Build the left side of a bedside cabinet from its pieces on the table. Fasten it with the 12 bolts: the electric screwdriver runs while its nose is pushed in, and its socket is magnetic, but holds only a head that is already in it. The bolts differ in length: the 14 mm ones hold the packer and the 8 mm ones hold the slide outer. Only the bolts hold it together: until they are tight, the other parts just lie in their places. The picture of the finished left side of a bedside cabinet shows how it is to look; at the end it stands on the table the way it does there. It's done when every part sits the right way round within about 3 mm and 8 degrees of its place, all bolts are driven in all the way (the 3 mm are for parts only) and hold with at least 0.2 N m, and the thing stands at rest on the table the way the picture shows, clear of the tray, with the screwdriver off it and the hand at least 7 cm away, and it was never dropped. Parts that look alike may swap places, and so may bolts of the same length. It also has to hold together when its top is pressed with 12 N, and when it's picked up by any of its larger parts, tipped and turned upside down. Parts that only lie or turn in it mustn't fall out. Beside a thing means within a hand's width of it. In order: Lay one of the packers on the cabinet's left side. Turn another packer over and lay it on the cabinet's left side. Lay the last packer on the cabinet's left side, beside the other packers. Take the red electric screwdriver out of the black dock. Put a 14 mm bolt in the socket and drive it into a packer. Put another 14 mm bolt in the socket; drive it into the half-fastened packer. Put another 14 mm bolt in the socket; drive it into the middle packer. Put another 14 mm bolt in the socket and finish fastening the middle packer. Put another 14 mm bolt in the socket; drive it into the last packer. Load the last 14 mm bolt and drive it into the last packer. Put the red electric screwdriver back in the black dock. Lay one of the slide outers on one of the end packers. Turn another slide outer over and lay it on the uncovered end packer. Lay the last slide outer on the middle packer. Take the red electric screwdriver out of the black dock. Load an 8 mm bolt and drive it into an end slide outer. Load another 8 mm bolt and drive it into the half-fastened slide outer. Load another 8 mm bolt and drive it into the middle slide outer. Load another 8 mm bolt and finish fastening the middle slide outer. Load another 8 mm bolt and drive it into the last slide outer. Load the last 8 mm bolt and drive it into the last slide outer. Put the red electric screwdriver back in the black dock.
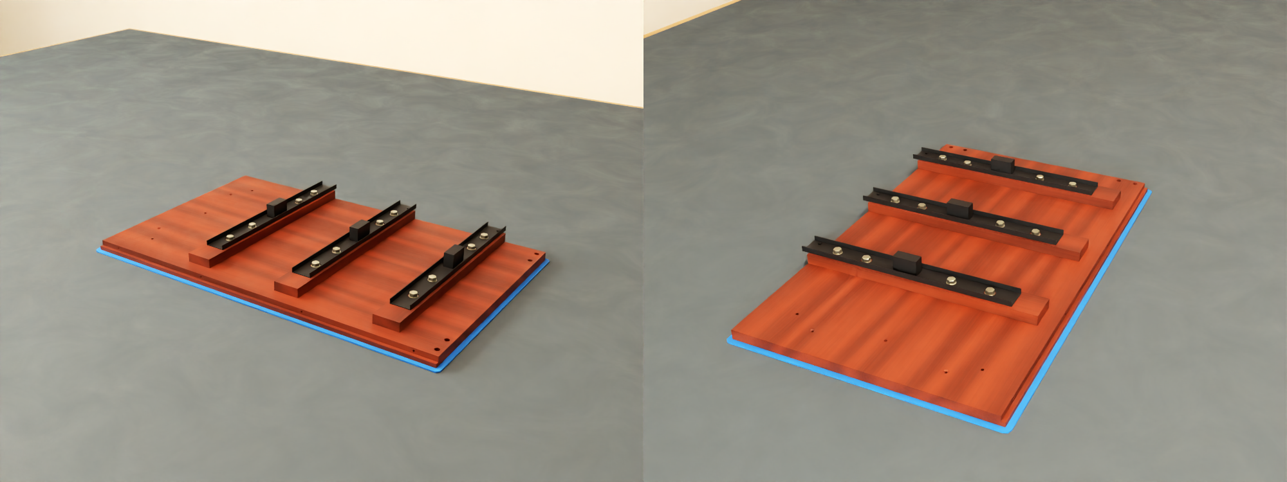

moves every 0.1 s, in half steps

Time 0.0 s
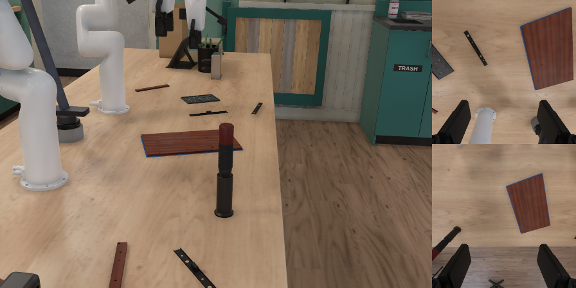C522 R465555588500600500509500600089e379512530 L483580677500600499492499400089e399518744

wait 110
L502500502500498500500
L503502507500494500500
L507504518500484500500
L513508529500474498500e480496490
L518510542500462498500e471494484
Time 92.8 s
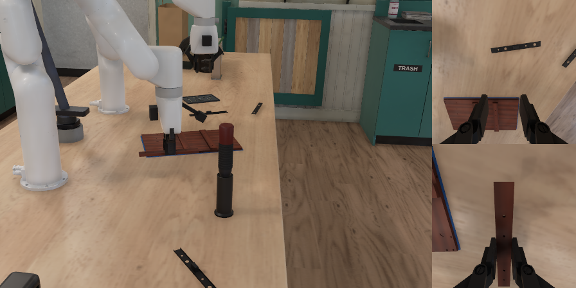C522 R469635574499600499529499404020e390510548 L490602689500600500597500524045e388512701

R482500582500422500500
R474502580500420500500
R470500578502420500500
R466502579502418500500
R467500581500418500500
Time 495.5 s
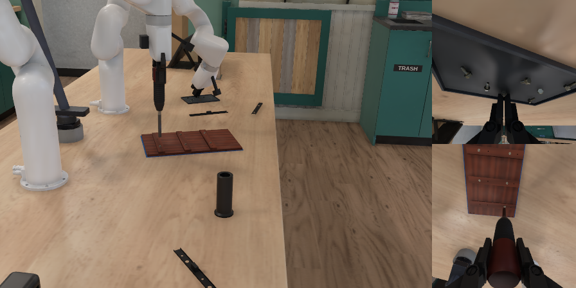C522 R458591607498600501533501406034e371511549 L480646762464585540430504429002e432518715

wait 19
L500500500
L500494498
L501486496
L500474488495504503500
L501468474486510507500
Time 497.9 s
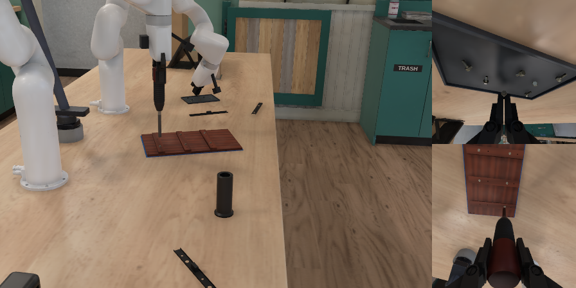C522 R458591607498600501533501406034e371511549 L480643760464585539428501430002e430517715

L504466448475518513500
L507470426465524520500
L511476402457530522500
L514478389449534522500
L513480382445536522500
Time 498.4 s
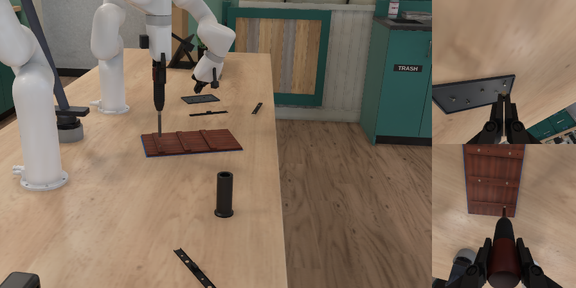C522 R458591607498600501533501406034e371511549 L483636738457589518416468456002e426515713

R502496502500502500500 L511480386443536519500
R504492509500508500500 L511480384442536515500
R508484522500518500500 L509480385441536511500
R512472541500536500500 L508480387442536507500
R517460558500550500500 L510482388440536504500
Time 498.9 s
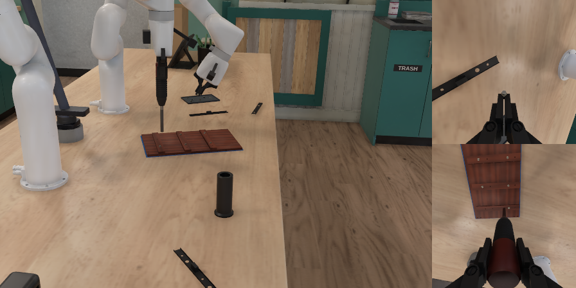C522 R460588613498600501514501401034e374511550 L485630708450586489414450507002e428516712

R523448570500562500500 L511482386439534500500
R525444577500568500500 L510484388437532498500
R527440587500572500500 L512482388436532493500
R529440589500572500500 L510480388437532489500
R529446579500566500500 L510480390442528486500
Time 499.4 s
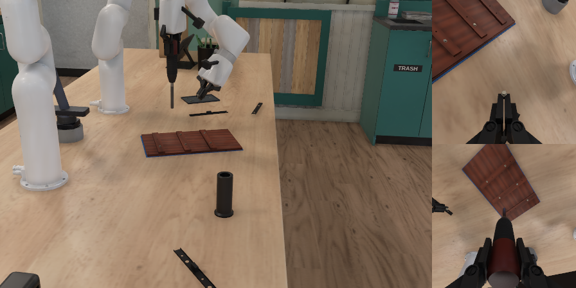C522 R467574633499600501455500411034e391511556 L487625680447575462421472555002e433518711

R530452573500560498500 L508482389444526485500
R530468565502548498500 L499486396452520486500
R528484553502532500500 L486490416463514491500
R527498538500516500500 L478494438479506494500
R526504532500506500500 L472498456488502498500
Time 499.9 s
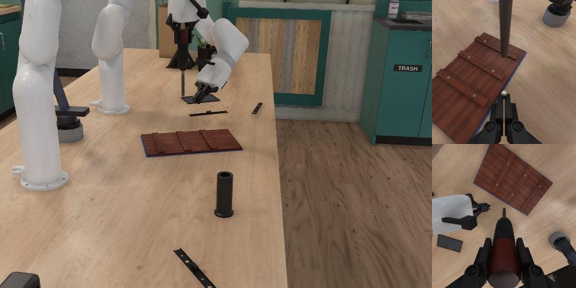C522 R474569647500600501430501429034e408516562 L485622658447565446429499570002e434519709

R518508522 L477500473
R514504511 L484500487
L491500492
R502498502
hold
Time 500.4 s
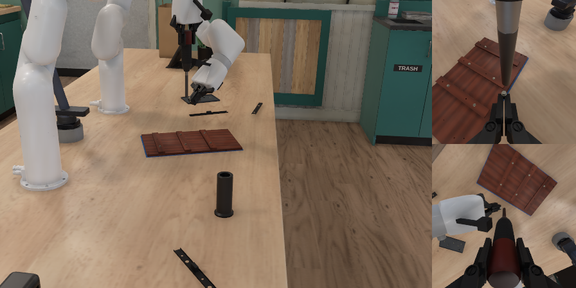C522 R477570649500600502430501429034e412518565 L482622655447565445428500570002e432518709

hold
hold
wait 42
R504498503
R507498505
R513498509
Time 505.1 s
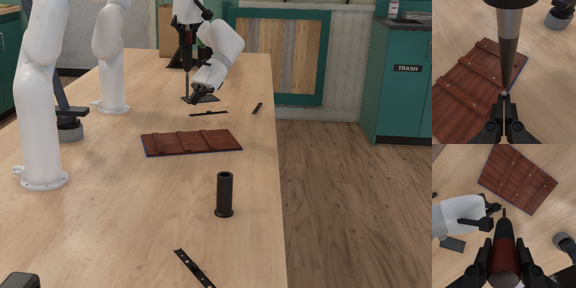C522 R478570650499600501430501429034e413518565 L482622655447565445428500570002e432518709

R515498509
R511500508
R505504505
R504502503
R502502500
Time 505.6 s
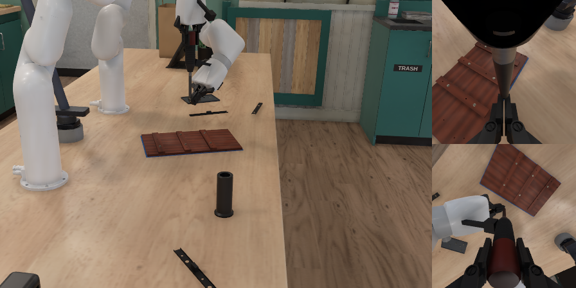C522 R480571652500600502430501429034e416520567 L482622655447565445428500570002e432518708

hold
R500500500 L500498500
R500500500 L500498500
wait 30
R498500500
R496500497
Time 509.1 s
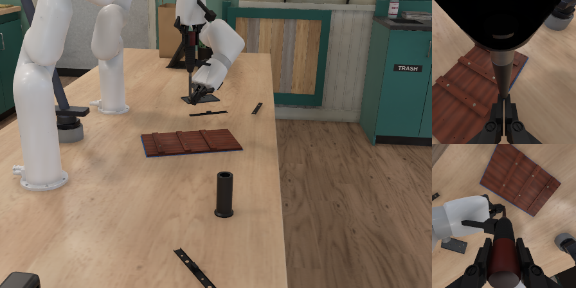C522 R480571651500600501430501429034e415520567 L482622655447565446428500570002e432518708

hold
R504500501
hold
R497500504
R496500501
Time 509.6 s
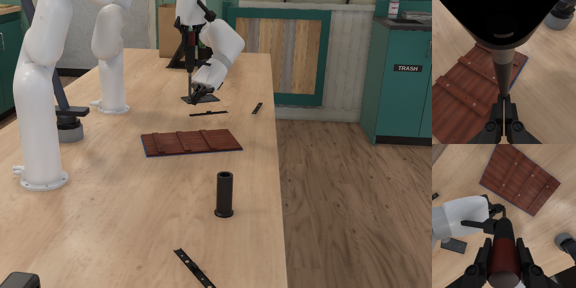C522 R479571651500600501430501429034e416520567 L482622655447565446428500570002e432518708

R500500498
hold
R502500498
R500500502500484498500
R500500502500454498500
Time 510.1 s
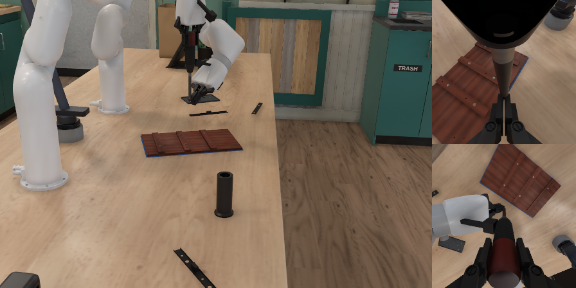C522 R479571651500600501436501423034e415520567 L482622655447565446428500570002e432518708

R502500502500432500500
R502500500502424500500
R502500502502438500500
R500498502502470498500
hold
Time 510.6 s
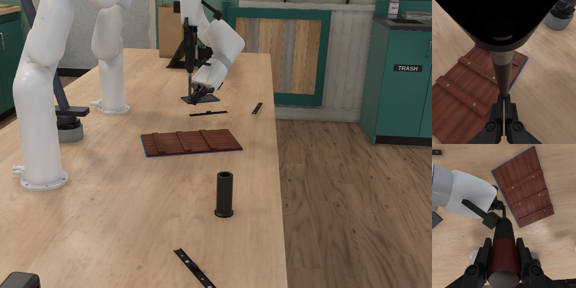C522 R480571651499600501478501402034e417520566 L482622655447565445428500570002e432518709

hold
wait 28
R500498500
R500494500
hold
R500494502
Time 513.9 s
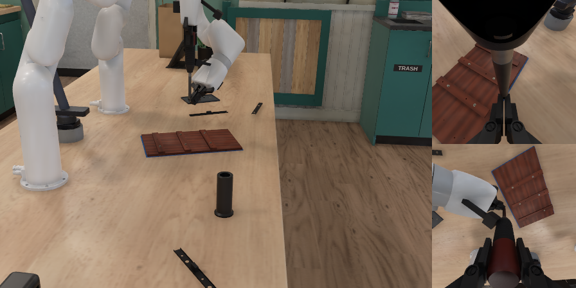C522 R480571651499600501478501403034e417520566 L482622655447565445429500570002e432518709

hold
hold
hold
hold
hold
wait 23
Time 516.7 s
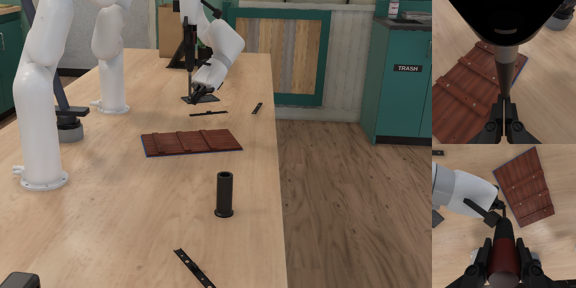C522 R479570652499600502478502403034e416520566 L482622655447565445428500570002e432518709

L500502500
R502502498 L500500500500500498514
L500500500500500500508
hold
hold
